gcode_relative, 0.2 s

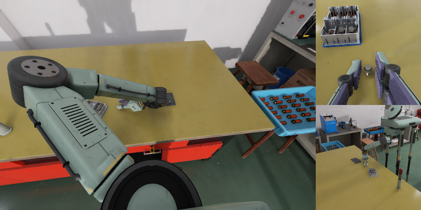R 674 137 30, 35 77 -53, 91 -42 -1, 22. Base. Camera 232 -8 543, 63 -7 -77, -11 -99 0

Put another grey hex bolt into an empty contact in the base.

G91 G1 X0.9 Y-0.5 Z0.5 A-7.0 B2.8 C3.1 S21.8
